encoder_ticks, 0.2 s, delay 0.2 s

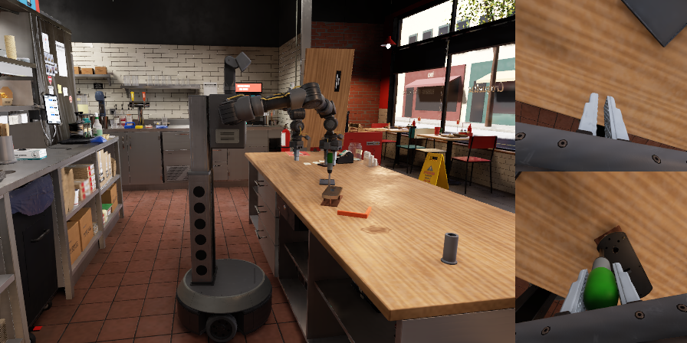R joints 103 5 -115 77 -68 17 -68, 587 -70 948, 2 2 -100, 78 -62 0, 35. L joints 103 44 -117 120 -70 0 0, 450 299 910, 0 0 -100, 28 -96 0, 11. Torso joints 736. Base. Camera 177 -1950 1272, 1 98 -19, 100 -1 0
3224,2100,742,2925,1276,2246,1273,35,3220,2545,722,3408,1248,2045,2043,11,736,0,0,2048

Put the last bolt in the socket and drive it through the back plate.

3234,2102,744,2931,1271,2252,1263,0,3220,2546,722,3410,1248,2044,2045,11,736,0,0,2048
